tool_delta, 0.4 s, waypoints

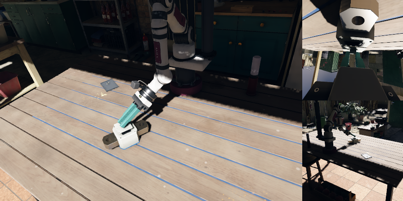R -195 555 633, -75 54 -38, 45 0 -89, 17. Camera 650, -8 59 80, 99 14 0

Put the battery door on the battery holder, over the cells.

R504500503499499499483
